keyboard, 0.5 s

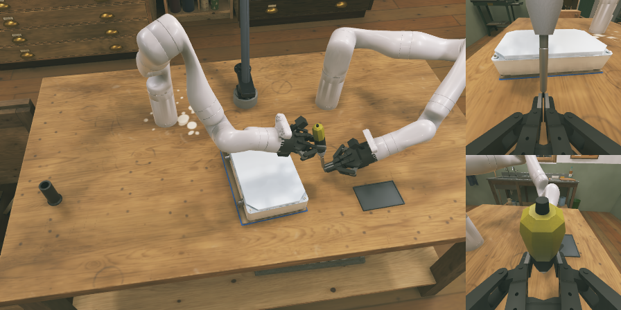R 259 932 770, 92 35 20, 22 -2 -97, 32. L 333 1072 781, -89 45 -12, -14 -1 99, 2. Camera 1131, 0 79 61, 100 0 0

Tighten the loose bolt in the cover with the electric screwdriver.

R> d3 s2 x32 L> x2
